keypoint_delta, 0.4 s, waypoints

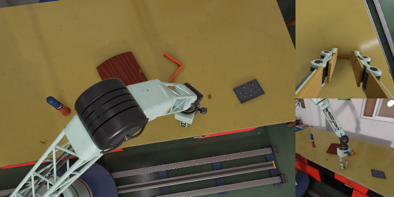R 193 1204 261, 12 99 -5, -37 0 -93, 36. Base. Camera 1235, -1 95 30, 100 1 0

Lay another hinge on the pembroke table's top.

R499502499501501501501501501 B500500500
